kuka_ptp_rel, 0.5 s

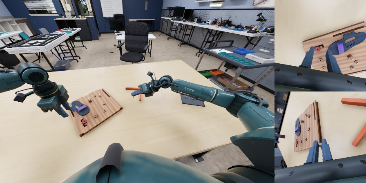R joints 59 49 -69 101 -88 39 17, 523 -86 104, 34 74 -58, 48 -67 -57, 11. L joints 100 57 -102 108 94 -85 140, 442 261 133, 0 0 -100, 100 -1 0, 32. Torso joints 323. Base. Head -12 42. Camera 111 -18 498, 73 -16 -67, -21 -98 0

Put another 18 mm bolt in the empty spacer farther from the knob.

R: PTP_REL {A1 -1.05, A2 -16.13, A3 -2.40, A4 -7.41, A5 -11.87, A6 -10.71, A7 -18.65}
R: GRIP(0.0)
